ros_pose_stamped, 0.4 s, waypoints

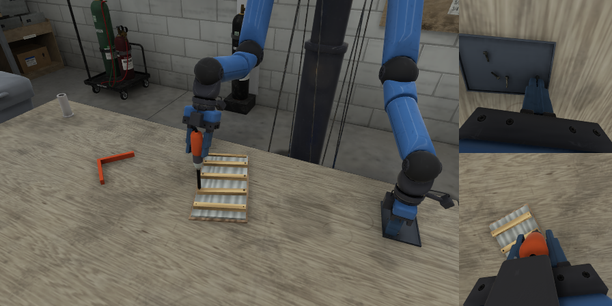R 645 -200 177, 37 -1 -93, 5 -100 3, 39. L 545 361 15, 0 1 -100, 100 -2 0, 2. Base. Camera 1239 183 665, -74 -35 -58, -43 90 1
right_pose: {position: {x: 0.6451, y: -0.1996, z: 0.1775}, orientation: {x: 0.982, y: 0.029, z: 0.187, w: 0.009}}
right_gripper: {position: 0.0386}
left_pose: {position: {x: 0.5449, y: 0.3605, z: 0.0152}, orientation: {x: -0.715, y: -0.699, z: -0.002, w: 0.004}}
left_gripper: {position: 0.0016}
base: {forward: 0.0000, left: 0.0000, turn_left: 0.000}

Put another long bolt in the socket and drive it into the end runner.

right_pose: {position: {x: 0.6443, y: -0.1993, z: 0.1672}, orientation: {x: 0.982, y: 0.028, z: 0.184, w: 0.009}}
right_gripper: {position: 0.0012}
left_pose: {position: {x: 0.5457, y: 0.3602, z: 0.0133}, orientation: {x: -0.715, y: -0.699, z: -0.001, w: 0.004}}
left_gripper: {position: 0.0005}
base: {forward: 0.0000, left: 0.0001, turn_left: 0.000}
